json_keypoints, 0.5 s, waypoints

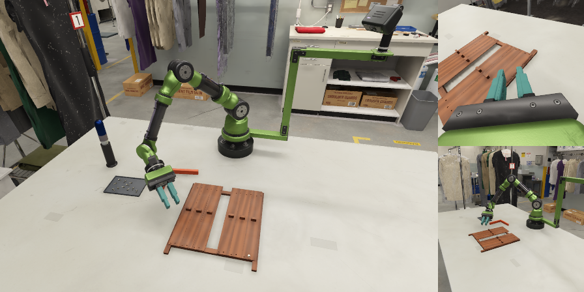R 452 -131 65, 61 65 -46, 73 -68 1, 24. Camera 987 174 691, -80 -21 -56, -24 97 -2
{"arm": {"points": [379.2, -209.2, 120.1, 435.8, -116.3, 64.9, 468.1, -146.2, 65.2]}}

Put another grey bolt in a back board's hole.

{"arm": {"points": [277.0, -341.6, 113.3, 371.0, -292.1, 53.2, 383.2, -334.4, 53.6]}}
